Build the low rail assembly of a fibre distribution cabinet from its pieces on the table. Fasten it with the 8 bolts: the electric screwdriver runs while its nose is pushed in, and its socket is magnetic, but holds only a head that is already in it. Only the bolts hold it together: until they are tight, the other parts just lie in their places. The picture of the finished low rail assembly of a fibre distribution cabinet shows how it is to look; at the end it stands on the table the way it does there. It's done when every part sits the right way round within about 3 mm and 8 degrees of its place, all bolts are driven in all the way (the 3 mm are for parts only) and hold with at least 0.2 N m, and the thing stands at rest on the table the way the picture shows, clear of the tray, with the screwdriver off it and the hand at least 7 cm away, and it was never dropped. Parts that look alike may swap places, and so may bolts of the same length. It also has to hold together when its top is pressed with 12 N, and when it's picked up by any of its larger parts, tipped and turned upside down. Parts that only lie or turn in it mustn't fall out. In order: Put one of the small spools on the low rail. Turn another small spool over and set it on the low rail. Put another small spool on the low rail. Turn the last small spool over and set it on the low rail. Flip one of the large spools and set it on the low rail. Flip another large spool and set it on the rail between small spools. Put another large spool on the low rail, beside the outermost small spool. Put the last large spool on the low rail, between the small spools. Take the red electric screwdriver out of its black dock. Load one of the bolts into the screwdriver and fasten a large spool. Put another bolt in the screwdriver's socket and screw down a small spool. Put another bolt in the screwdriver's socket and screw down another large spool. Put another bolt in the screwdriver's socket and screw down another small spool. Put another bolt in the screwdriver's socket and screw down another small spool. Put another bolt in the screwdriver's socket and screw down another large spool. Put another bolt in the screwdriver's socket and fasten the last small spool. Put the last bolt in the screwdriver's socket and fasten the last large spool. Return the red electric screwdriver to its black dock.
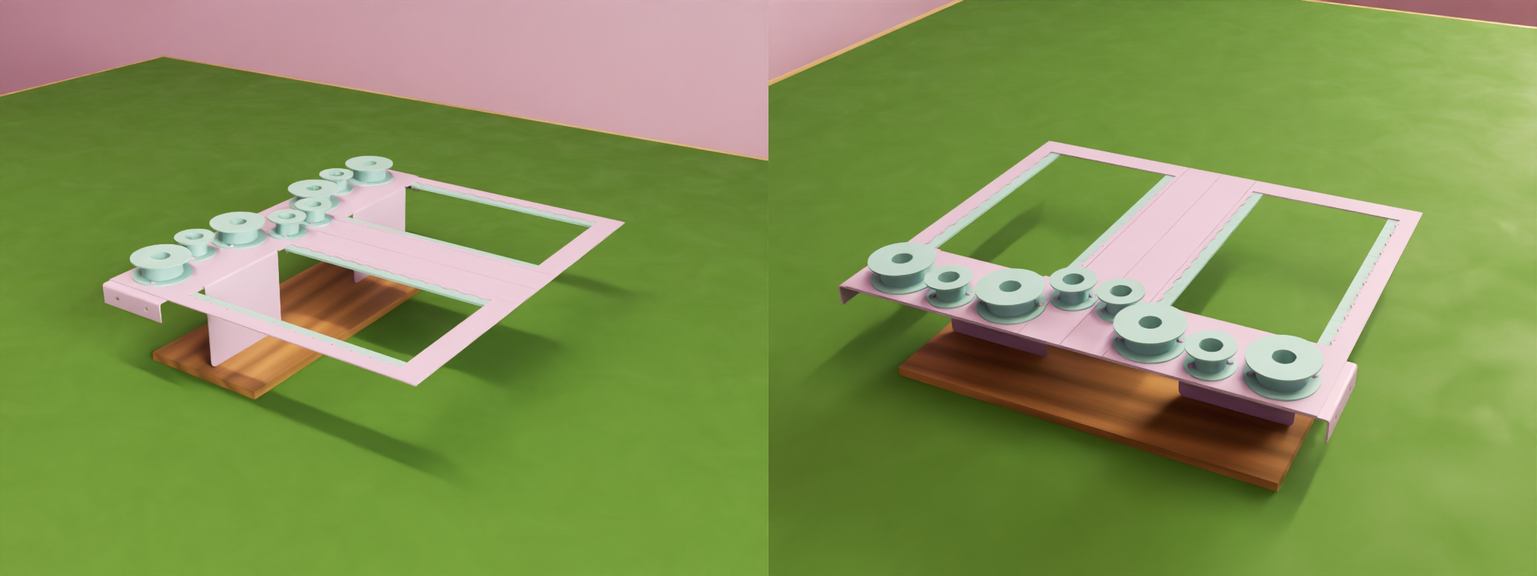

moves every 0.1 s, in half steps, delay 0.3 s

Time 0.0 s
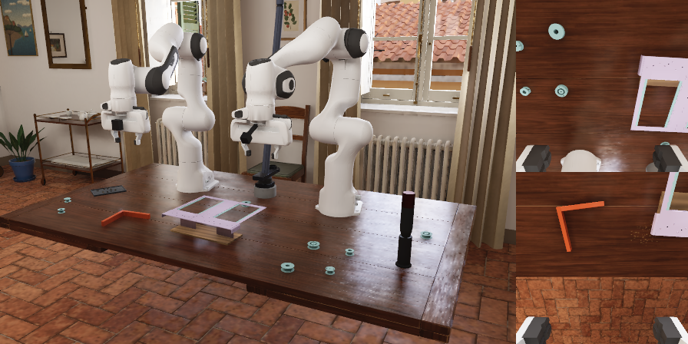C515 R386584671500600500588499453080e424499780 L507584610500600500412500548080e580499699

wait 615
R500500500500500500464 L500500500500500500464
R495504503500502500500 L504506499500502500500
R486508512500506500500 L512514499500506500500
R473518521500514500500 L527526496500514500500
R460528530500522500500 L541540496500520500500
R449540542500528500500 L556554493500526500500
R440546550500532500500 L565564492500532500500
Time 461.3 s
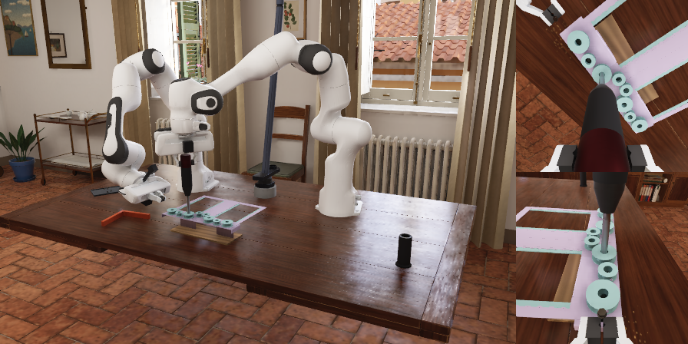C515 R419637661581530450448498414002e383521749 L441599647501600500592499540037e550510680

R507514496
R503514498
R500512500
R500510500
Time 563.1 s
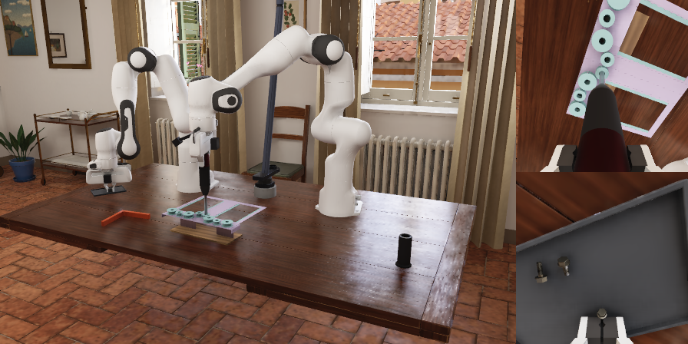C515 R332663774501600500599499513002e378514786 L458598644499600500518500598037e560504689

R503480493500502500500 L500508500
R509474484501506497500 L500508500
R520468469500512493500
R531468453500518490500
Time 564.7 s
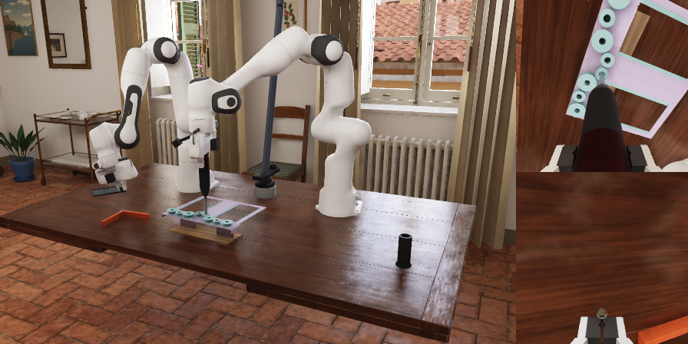C515 R365647725534594499580471448002e400504772 L458599644500600500518500598037e560504688

R564488413513530479500
R564488413514528481500 L502508499
R564486413514528481500
R567486413515528480500
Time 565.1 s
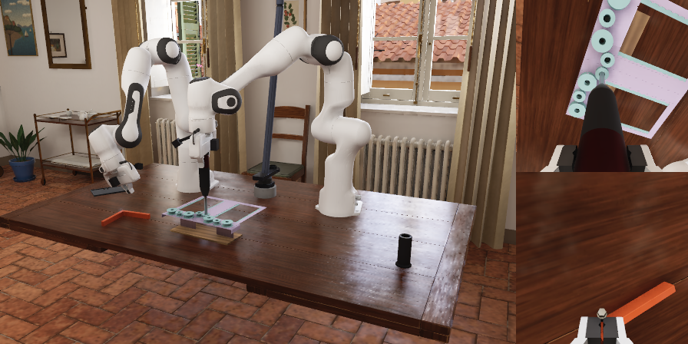C515 R377645709545589499564467431002e399506767 L458599644500600500518500598037e560504688

R566488416515528480500
R566488416516528482500
R568488415518528480500
R569486417518526480500
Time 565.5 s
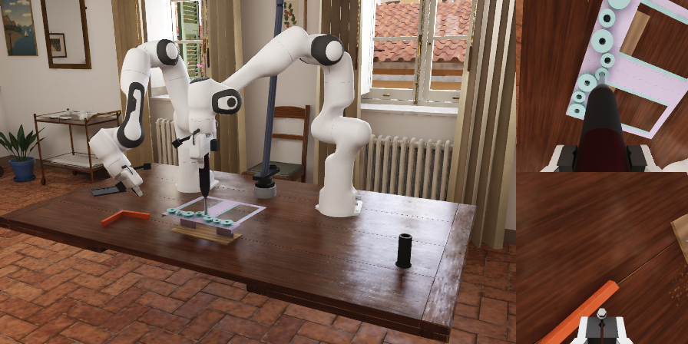C515 R392642689558582498541470414002e396509760 L458599644500600500518500598037e560504688

R570488418519526482500
R570488418521526481500
R571488420521524481500 L500508500
R570488421521522481500
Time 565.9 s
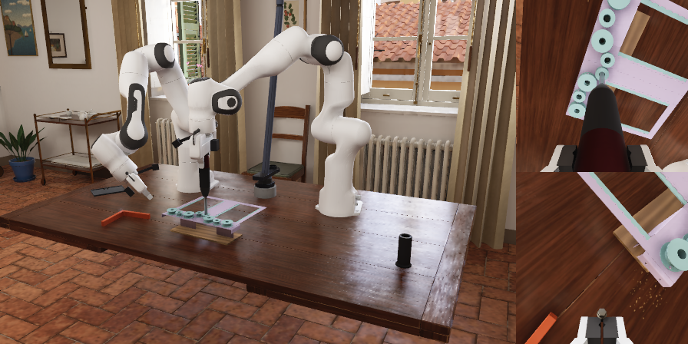C515 R406639673566575498521478405002e393513753 L458599644500600500518500598037e560504688

R568492430519520482500
R562498441517518486500
R551506458510512490500
R543514474505508494500
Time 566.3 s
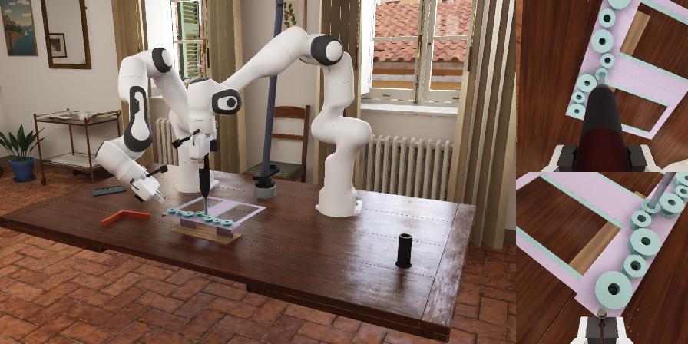C515 R423636656576565498502495400002e391520744 L458599644500600500518500598037e560504688

R533518488
R523518494502502499500
R511518498
R503516501
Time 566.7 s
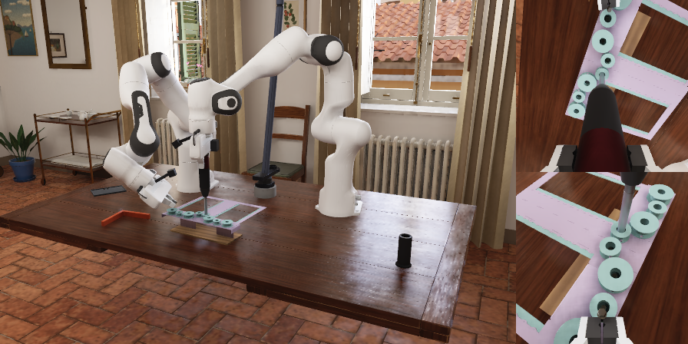C515 R431638651579562497497499400002e391524738 L458599644500600500518500598037e560504688

R501512502
R500510500
R499508498
hold
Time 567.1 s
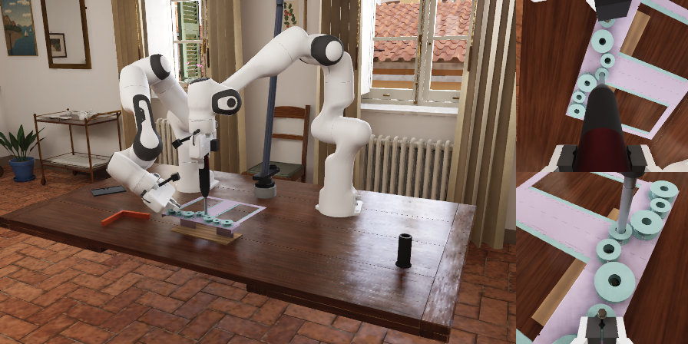C515 R433642651579562497497500400002e391526736 L458599644500600500518500598037e560504688

R500506500
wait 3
Re548486485
hold
hold
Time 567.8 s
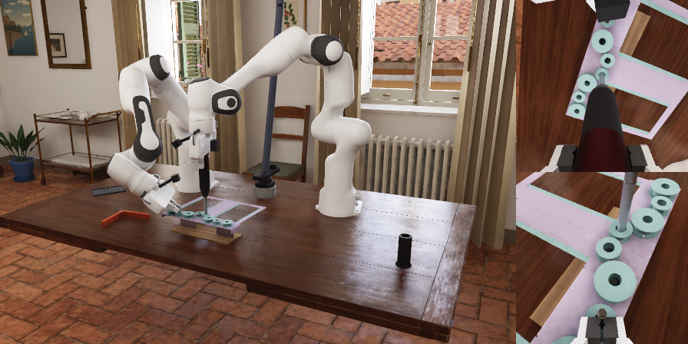C515 R432642651579562497497500400002e390526736 L458599644500600500518500598037e560504688

L501506502
R498506501
L500504500
L500500500
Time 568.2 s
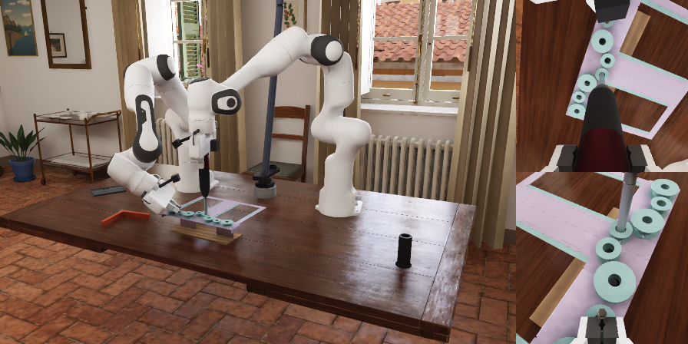C515 R433642651579562497497500400002e396524734 L458599644500600500518500598037e560504688

L500496500
L500488500
L499480498
L496468498
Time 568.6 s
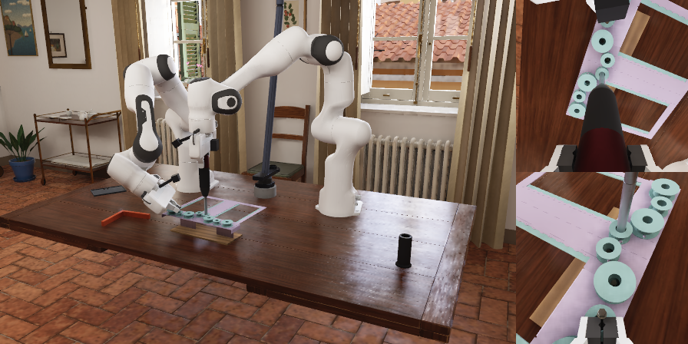C515 R433642651579562497497500400002e396524734 L458599644500600500518500598037e560504688

L490462492
R498504501 L480460485500498500500
R498502501 L467456476500494500500
R497496502 L450446469500488500500
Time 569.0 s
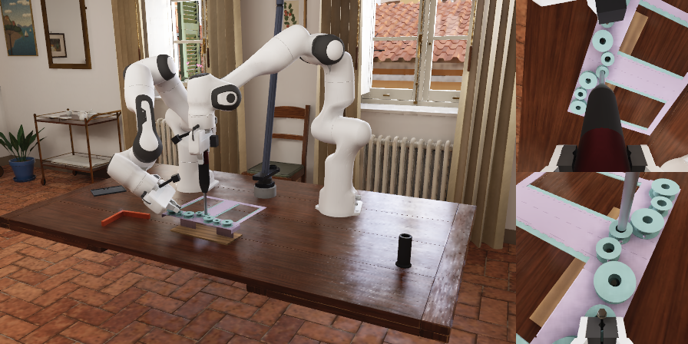C515 R433642651579562497497500400002e396524734 L457594644500600500518500598037e561503689

R495492503 L435436462500480500500
R494488502 L433434461498470501500
R493486500 L438440465498466501500
R491484497499502498500 L449454474498470501500
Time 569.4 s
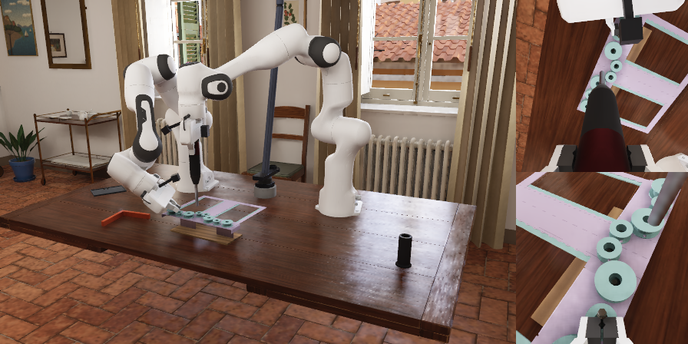C515 R432641651579562497496500400002e397524735 L447583637500600500509500600037e555507684

R494484492498506494500 L462472480501476502500
R500482478497514488500 L478488489501486502500
R506480462494524480500 L491498494500494500500
R513478448490534468500
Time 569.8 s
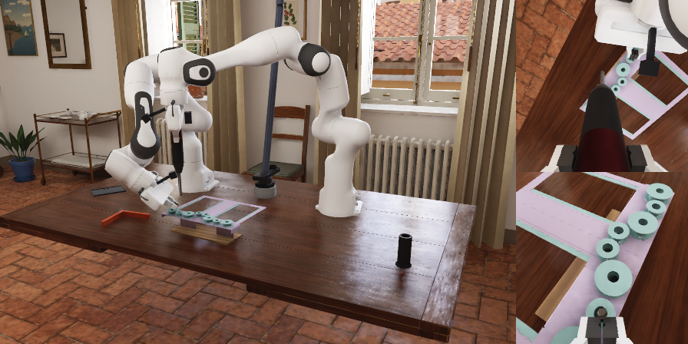C515 R431638650579560495494499400002e397522736 L436573631500600500486500599037e546512678

R519476439487540460500 L502498499
R519478436487540460500
R518480444491534465500
R514488459494526473500
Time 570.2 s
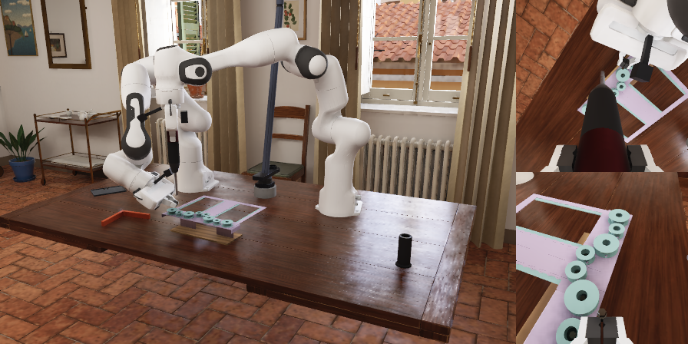C515 R433633640587542473472497404002e392526736 L435573631500600500483500599037e545513677

R506492474496516483500
R502496489
R501498497499502498500
hold
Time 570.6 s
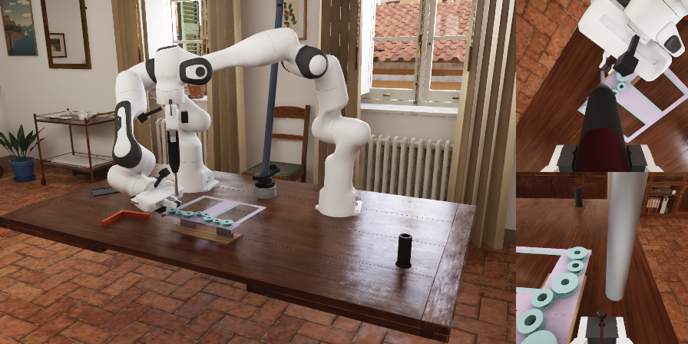C515 R436631631586524455453500412002e387531733 L435573631500600500483500599037e545513677

hold
hold
hold
hold
hold
